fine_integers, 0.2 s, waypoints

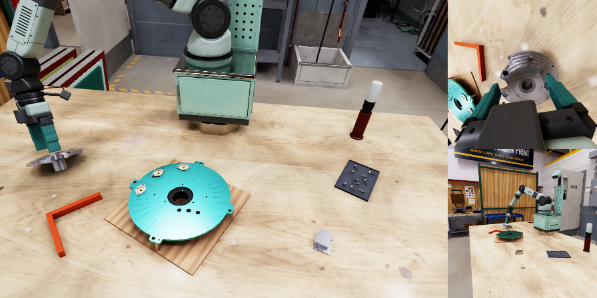R 332 -447 83, 37 23 -90, -45 -80 -39, 94. Camera 916 107 600, -78 -6 -62, -11 99 3
33174,-44663,8268,-26659,7645,-4202,9380

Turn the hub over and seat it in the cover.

33382,-44559,7860,-26635,7738,-4219,9380
